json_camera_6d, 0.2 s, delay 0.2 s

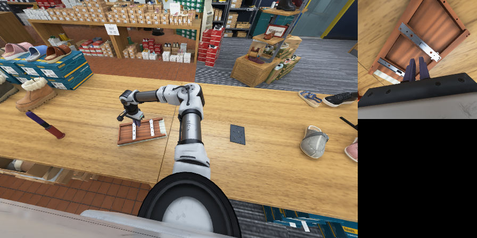R -274 35 796, -3 66 75, -92 -32 24, 11. Base. Head 9 50. Camera 705, 0 -64 -77
{"arm": {"position": [-0.274, 0.035, 0.796], "rotation": [-0.401, 0.684, -0.609, -0.916, -0.319, 0.244], "gripper": 0.011}, "base": [0.000, 0.000, 0.000], "head": [0.156, 0.871]}

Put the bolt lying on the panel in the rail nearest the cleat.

{"arm": {"position": [-0.250, 0.021, 0.799], "rotation": [-0.783, 0.429, -0.450, -0.619, -0.610, 0.494], "gripper": 0.011}, "base": [0.000, 0.000, 0.000], "head": [0.156, 0.871]}
